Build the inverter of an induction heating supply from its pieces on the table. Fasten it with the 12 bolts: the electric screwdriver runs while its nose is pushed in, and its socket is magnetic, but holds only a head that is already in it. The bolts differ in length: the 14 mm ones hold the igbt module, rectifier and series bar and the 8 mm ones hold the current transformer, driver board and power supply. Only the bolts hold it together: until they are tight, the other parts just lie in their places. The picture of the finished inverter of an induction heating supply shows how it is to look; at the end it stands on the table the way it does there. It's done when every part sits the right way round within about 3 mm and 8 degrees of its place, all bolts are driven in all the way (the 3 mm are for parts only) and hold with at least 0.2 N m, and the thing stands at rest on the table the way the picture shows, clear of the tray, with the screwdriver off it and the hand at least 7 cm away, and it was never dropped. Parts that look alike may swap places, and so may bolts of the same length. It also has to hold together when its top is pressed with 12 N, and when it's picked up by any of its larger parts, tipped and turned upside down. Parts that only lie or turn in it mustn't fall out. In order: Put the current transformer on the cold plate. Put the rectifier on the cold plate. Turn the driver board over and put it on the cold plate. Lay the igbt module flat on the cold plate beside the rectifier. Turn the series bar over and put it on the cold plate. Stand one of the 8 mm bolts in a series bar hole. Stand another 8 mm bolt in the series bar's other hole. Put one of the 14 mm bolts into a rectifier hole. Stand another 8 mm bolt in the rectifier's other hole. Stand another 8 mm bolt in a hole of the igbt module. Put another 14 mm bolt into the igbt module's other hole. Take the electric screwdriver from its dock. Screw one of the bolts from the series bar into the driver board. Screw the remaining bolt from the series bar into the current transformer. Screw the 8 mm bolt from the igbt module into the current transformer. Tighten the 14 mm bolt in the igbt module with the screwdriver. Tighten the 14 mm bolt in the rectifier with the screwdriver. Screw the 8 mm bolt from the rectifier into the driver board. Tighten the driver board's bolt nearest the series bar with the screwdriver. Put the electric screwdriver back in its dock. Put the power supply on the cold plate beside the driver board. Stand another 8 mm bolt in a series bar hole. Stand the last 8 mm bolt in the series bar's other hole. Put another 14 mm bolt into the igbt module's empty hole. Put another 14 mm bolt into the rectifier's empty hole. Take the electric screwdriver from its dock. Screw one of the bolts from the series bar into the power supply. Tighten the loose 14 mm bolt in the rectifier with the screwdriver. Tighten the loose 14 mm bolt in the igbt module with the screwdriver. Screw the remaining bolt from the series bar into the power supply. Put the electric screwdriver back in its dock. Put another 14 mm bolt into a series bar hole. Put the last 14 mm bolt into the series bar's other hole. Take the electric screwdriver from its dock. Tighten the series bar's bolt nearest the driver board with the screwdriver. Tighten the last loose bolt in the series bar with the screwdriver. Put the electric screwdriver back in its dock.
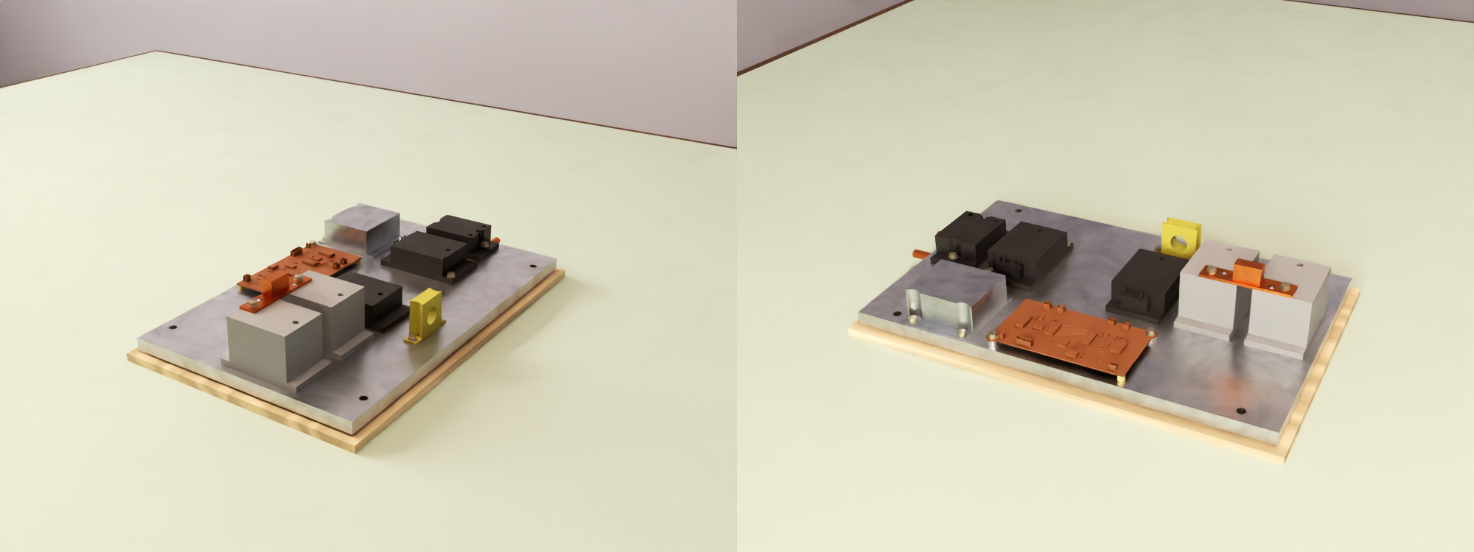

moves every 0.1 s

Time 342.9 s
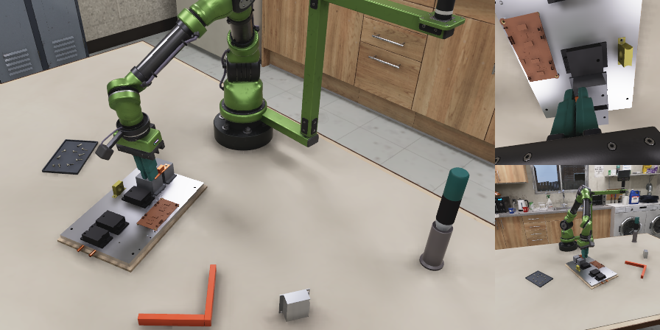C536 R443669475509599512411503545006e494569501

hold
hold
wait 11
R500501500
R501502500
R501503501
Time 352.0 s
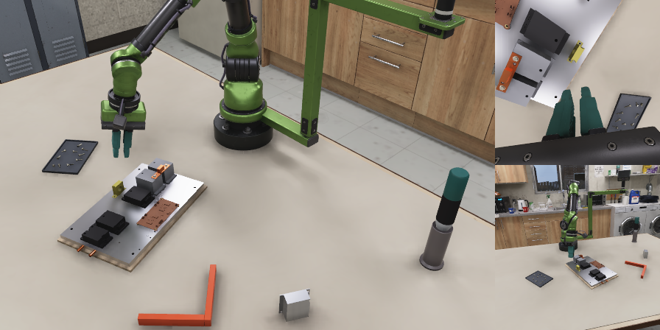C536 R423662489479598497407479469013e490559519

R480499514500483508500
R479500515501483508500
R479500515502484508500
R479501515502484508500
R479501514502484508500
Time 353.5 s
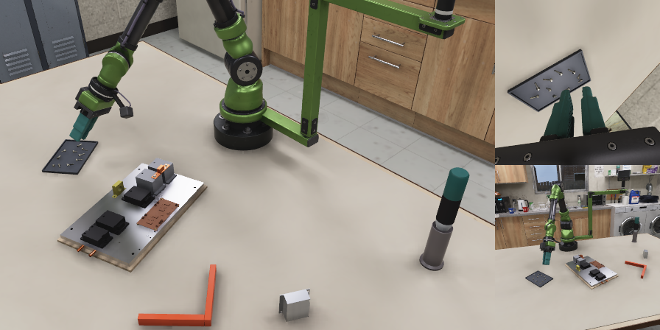C536 R390665512445581480481465408016e470559539

R482505513506486510500
R482505513506486510500
R482505512507487511506
R484505511507487511500
R486506510507488511500
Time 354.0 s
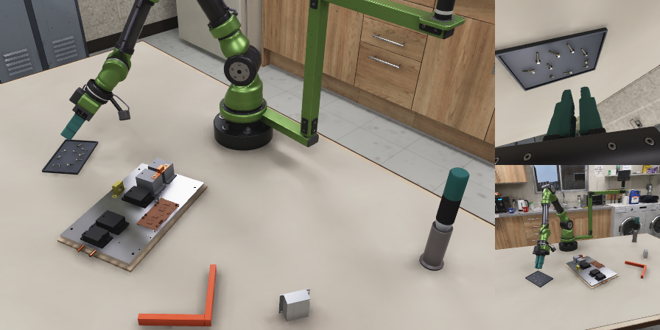C536 R381668519435572475511476404012e460563552

R486508510508488512500e485509507
R487510509508488512500
R488512508508489511500e482512500
R488514509508490510500
R491517506507491509500
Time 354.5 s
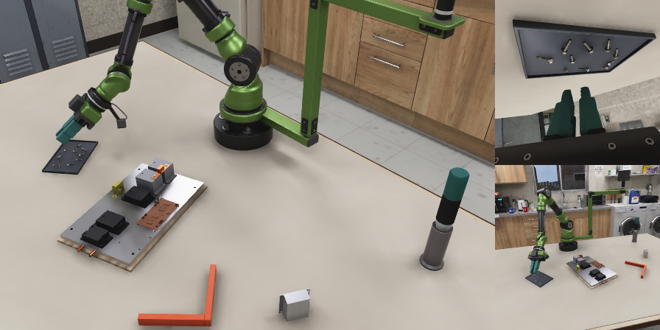C536 R374674523427562470535495406012e450569554

R494517506505494507500
R498515503503497504500
R499511502
R500506500
hold
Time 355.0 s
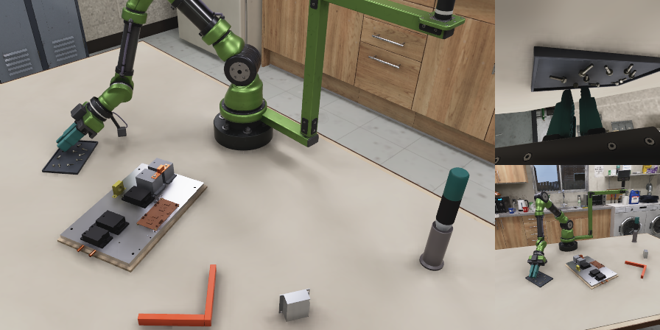C536 R373680524426559469539500408012e444575555

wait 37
R500500500500500500505
R500497500501501498500
R500493500501502496514
R499492500502503493500
R499494500503504490527
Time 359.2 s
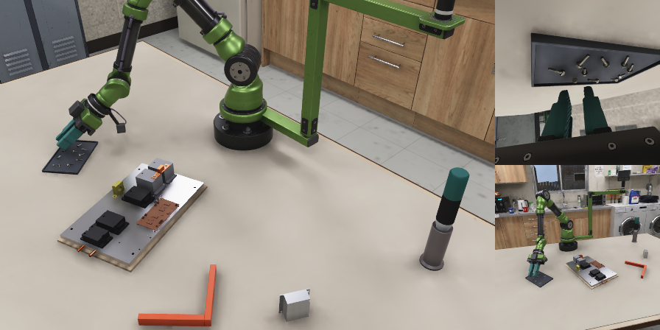C536 R373678524428564472536499407026e447572553

R499496501504505487500
R499497501504505485510
R499498501505505485500
R499498502505505486500
R499499500504505486500
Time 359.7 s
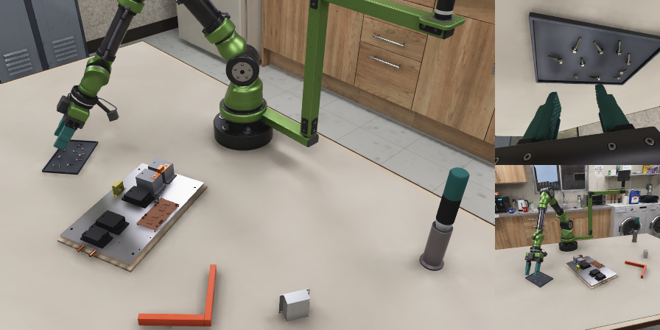C536 R372676525445582484527499404050e451569546

R499499500504505487500
R500500500503504490500
R500500501502503493500
hold
hold
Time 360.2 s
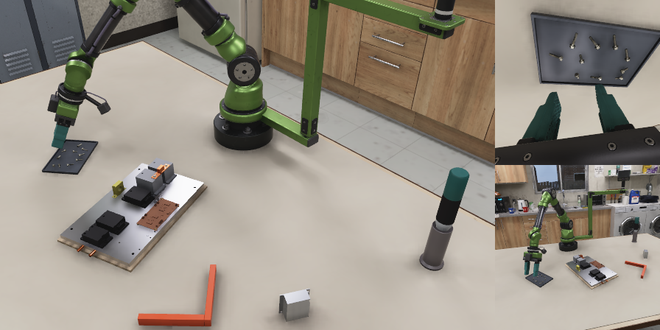C536 R372676525458590491521500402050e450570542

hold
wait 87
R500499500501499499500
R500497500503498496500
R501495501505496494497
R503495501507494492507
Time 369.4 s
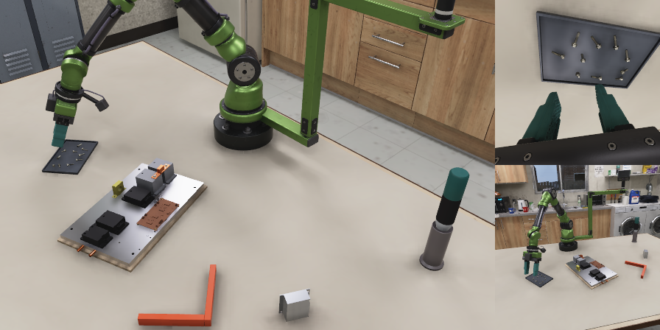C536 R372675525463593494524503403050e450570541

R503496502509493490490
R503497502510492488500
R503498502511492488500
R504498502511492488500
R504499502510492488497
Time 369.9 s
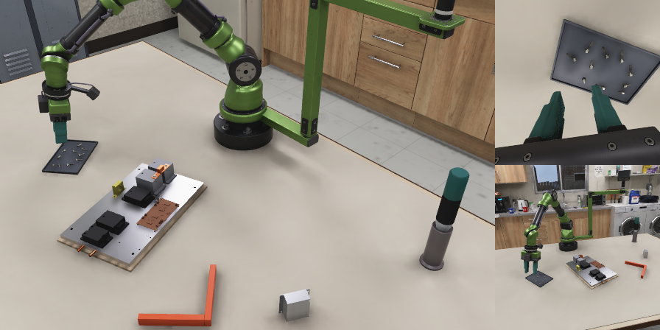C536 R374673526483598508539514409040e446573537

R504499502510492488500
R505499502510491488496
R505500503510491488500
R504500503511492488497
R505500503511492488500
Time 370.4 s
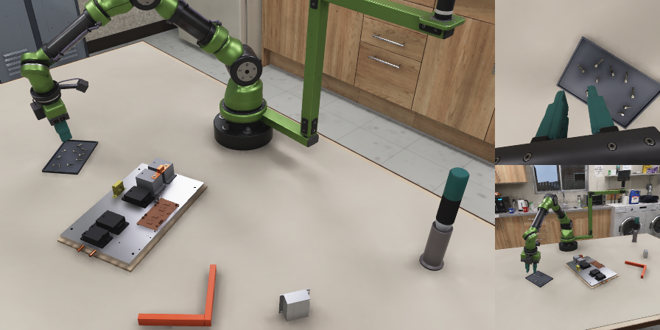C536 R376673528502597525557520420029e440580532

R505500502510492488497
R505501503510492488500
R505501503510492488496
R505501503511492488500
R505502503511491488500
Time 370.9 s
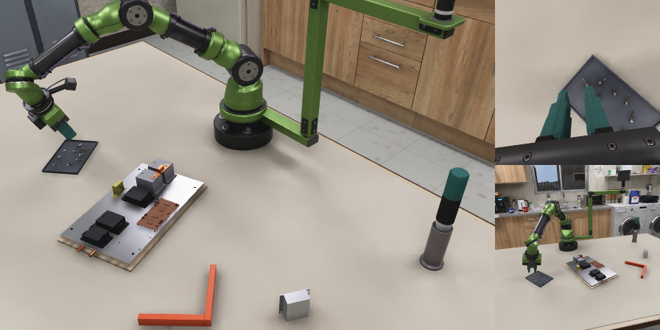C536 R379673529518588545572519433022e435589525

R505502503510491488500
R504502504510492488500
R504502503510492488500
R504502502511491489503
R504503502511491489500
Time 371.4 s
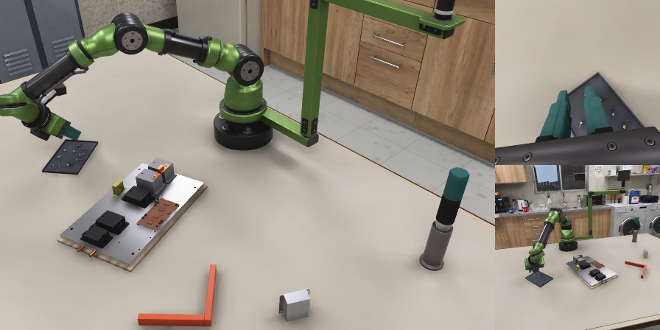C536 R381674531527572564585513450022e432600517

R504504502510492488500
R503504502510492488500
R503504502510492489497
R502506502509493491500
R501508501506495493500
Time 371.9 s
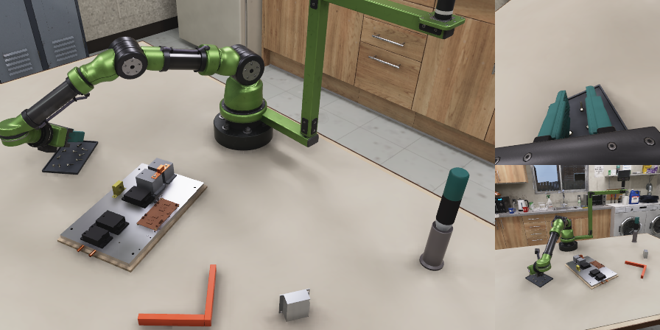C536 R383676532529553580593503464025e432611509

R501510500503498496500
R501509501
R500505501500500500500
hold
hold
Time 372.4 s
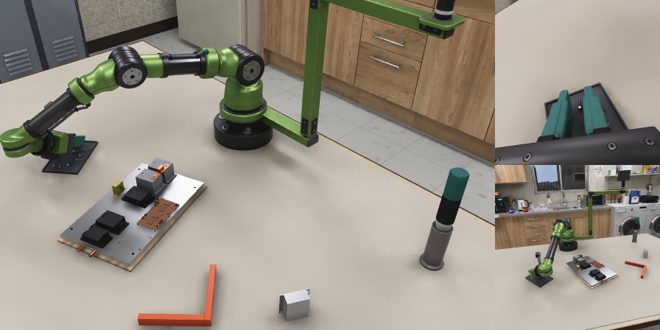C536 R383680532529550582594500466020e431615508

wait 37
R500500500500500500490
hold
hold
hold
hold
hold
hold
hold
R500501500
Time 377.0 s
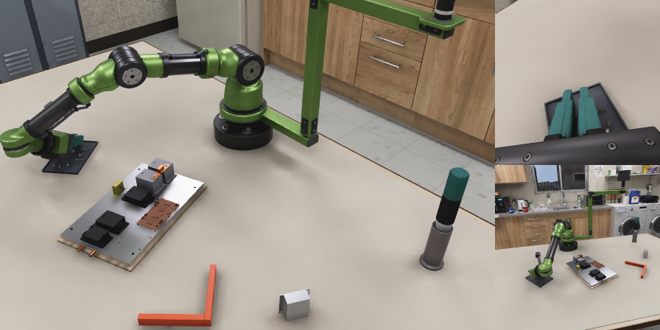C536 R383680532529550582594500466010e431615509

R500504500
R500506499
hold
R500501500
hold
hold
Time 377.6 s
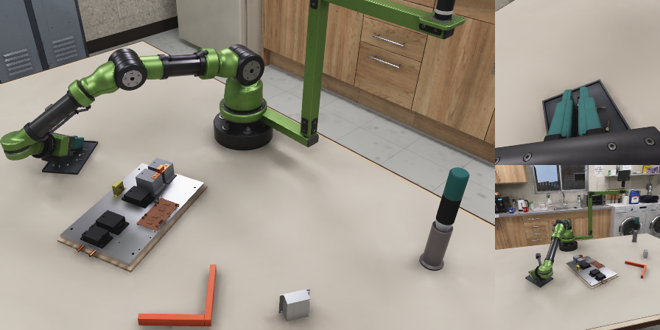C536 R383681532529550582594500466010e431616508

hold
hold
hold
R500500500500500500490
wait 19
R500495499500501501500
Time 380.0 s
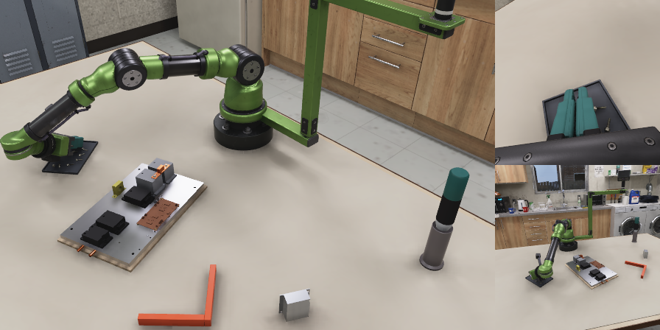C536 R383681532529550582594500466006e431616509

R501486497499502502500
R504480492498505505500
R507482484497509508500
R509486479496511511500
R511490477495512513500
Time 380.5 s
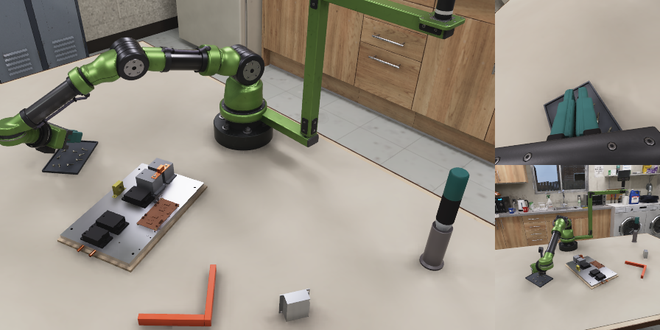C536 R386673526532557576589509455006e433609508

R512492476494512513500
R512494473494513513500
R513495471495513513500
R514496469495513513500e509481501
R515496467494512513500
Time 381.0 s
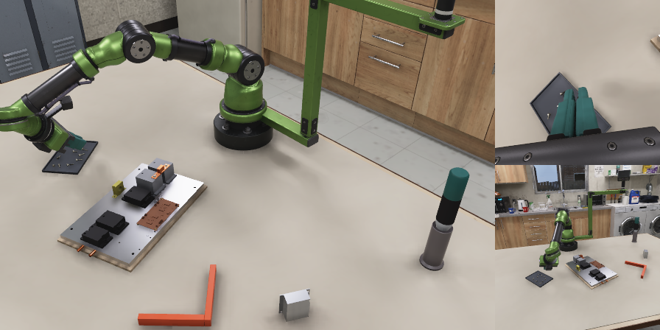C536 R393670511532572561572524434006e438598508

R516496466494512513500
R517496464495513513500
R517497463495513513500
R517498462495513513500
R518498461494513513500
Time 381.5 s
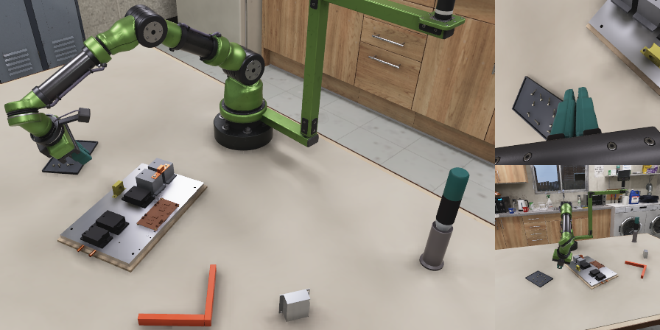C536 R402668492525585547547532418006e446590506

R518499460494512513500
R518499460495512513500
R517500461495513513500
R517500462494513513500
R517500462494513513500
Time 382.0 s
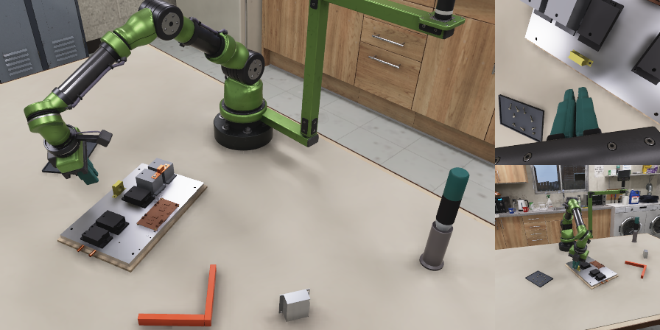C536 R411668470512593533519531407006e455584501

R517500463495513513500
R516501464495513513500
R516501466494512513500
R516502468494512514500
R515503469495513514500
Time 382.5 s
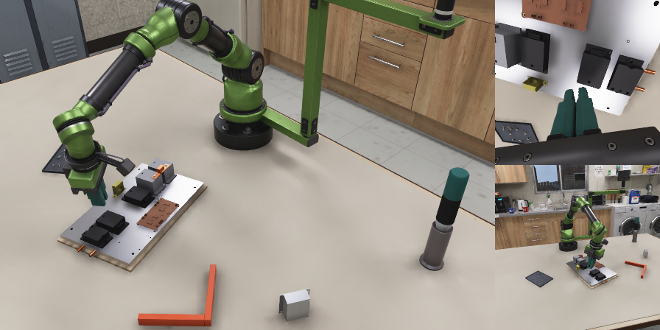C536 R420669451495597523490522403006e466582496

R514503471495513513500
R512503473494512513500
R512505475494512513500
R511507476495512513500
R509509479495511512500
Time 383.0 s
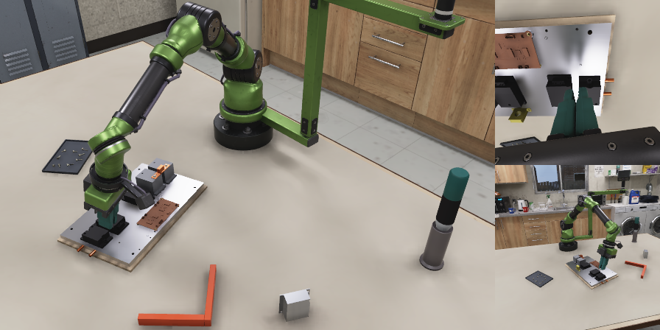C536 R427671437476596516464507407006e476584489

R505510484496509510500
R501511492497506506500
R499511497499503503500
R498508500
hold
